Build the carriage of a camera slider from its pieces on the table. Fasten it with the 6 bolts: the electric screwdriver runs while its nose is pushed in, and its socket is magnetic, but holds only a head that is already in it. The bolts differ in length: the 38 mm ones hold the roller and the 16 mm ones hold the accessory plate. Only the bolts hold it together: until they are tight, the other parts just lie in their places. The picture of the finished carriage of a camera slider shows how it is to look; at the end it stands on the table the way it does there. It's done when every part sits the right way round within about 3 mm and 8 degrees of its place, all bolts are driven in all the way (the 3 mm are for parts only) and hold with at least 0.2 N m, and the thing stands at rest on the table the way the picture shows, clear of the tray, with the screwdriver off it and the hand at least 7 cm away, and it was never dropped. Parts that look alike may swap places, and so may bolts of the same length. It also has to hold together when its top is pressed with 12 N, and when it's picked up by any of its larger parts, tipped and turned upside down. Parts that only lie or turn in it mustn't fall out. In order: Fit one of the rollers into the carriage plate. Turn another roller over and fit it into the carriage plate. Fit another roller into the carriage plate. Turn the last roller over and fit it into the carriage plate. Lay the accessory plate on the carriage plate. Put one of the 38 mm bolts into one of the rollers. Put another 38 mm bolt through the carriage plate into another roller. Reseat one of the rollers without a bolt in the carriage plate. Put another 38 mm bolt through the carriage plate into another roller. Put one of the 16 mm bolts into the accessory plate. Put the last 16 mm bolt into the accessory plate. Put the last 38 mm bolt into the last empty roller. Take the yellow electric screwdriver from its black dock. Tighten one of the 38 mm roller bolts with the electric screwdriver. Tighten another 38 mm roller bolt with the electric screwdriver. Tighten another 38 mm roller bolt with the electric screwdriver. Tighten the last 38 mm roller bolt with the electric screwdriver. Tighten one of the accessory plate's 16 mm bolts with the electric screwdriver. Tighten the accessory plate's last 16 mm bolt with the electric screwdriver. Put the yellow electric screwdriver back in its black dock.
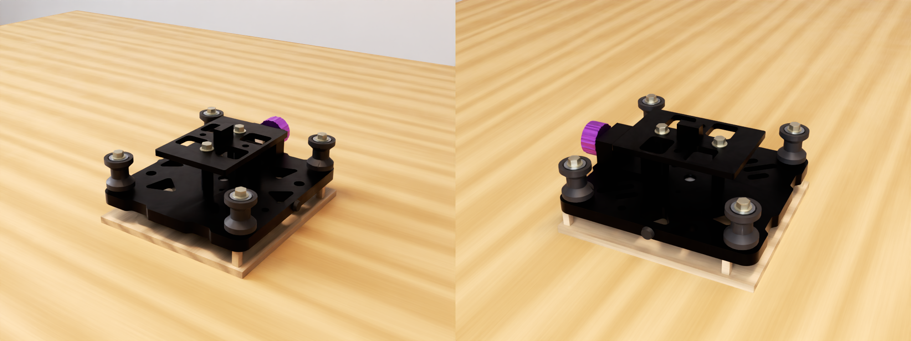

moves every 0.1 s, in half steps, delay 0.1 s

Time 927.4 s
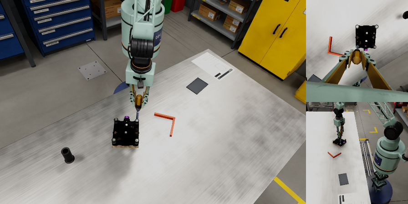C550 R501698414497600503400497509032e502504455

R498496501502500499500
R498498501502500499500
R497498499
hold
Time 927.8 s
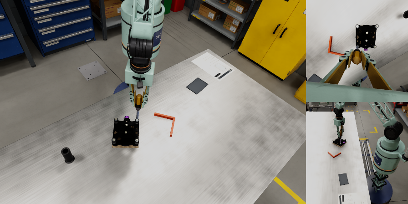C550 R500698414498600504400498509032e502504455

hold
R500498500502500499500
hold
hold
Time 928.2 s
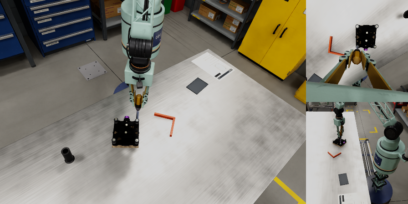C550 R500698414499600505400498509032e501504455

hold
hold
hold
hold
hold
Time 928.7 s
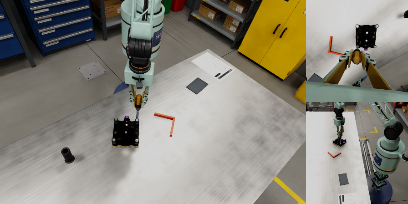C550 R500698414499600505400498509032e501504455

hold
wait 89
R500500500
hold
R501502502
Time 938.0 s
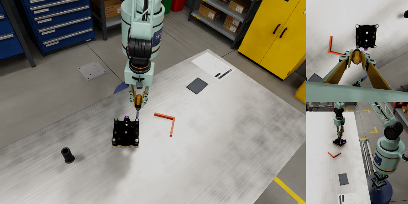C550 R500698414499600505400498509032e501504455

hold
R499500503
hold
hold
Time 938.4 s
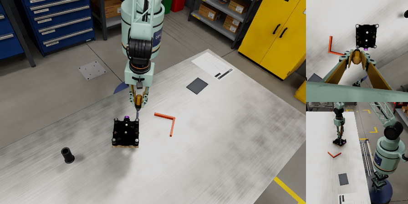C550 R500698415499600505400498509032e501504455

hold
R500500500
hold
R500502500
